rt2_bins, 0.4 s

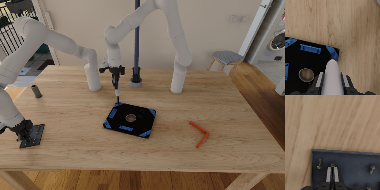R 568 -573 29, 0 0 -100, -95 -32 0, 3. L 276 -114 197, 0 0 -100, -100 4 0, 30. Camera 1072 28 783, -77 2 -64, 0 100 4

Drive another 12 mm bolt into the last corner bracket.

0 124 134 161 131 127 142 255 127 128 123 128 128 128 254
